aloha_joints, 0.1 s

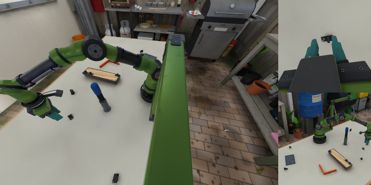R joints -30 54 9 57 -32 83 -41, 469 318 78, 0 0 -100, 83 -56 0, 34. Camera -3 427 540, 14 -60 -78, -97 -23 0
[-0.518, 0.939, 0.163, 0.994, -0.552, 1.442, -0.724, 0.36]

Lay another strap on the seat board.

[-0.511, 0.934, 0.165, 1.024, -0.544, 1.412, -0.713, 0.16]
